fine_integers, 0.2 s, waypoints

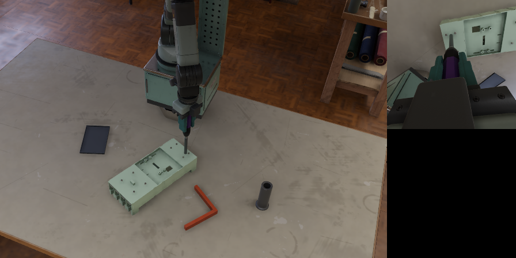R 313 143 233, -1 -1 -100, 92 -40 0, 27. Camera 1345 531 1347, -66 -23 -72, -37 93 4
31274,14336,23318,26301,17156,-116,2679

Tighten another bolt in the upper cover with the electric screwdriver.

31291,14430,23319,26294,17187,-82,0
